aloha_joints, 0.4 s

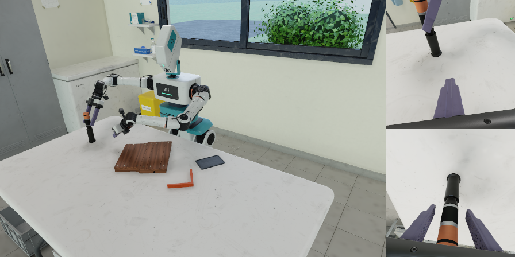R joints 100 59 -88 101 -106 75 -136, 597 -310 141, 54 0 -84, 0 100 0, 70. L joints 73 15 -66 69 -78 65 -47, 552 -103 84, -1 -77 -64, -100 1 0, 0. Torso joints 215. Base. Camera 1462 1293 875, -70 -57 -44, -62 79 -4
[1.275, 0.256, -1.151, 1.198, -1.361, 1.128, -0.821, 0.00, 1.739, 1.022, -1.540, 1.758, -1.845, 1.304, -2.372, 0.55, 0.215, 0.000, 0.000, 0.000]

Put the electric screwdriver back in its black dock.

[1.277, 0.256, -1.150, 1.197, -1.360, 1.129, -0.820, 0.02, 1.818, 1.147, -1.542, 1.974, -1.802, 1.381, -2.295, 0.55, 0.214, 0.000, 0.000, 0.000]
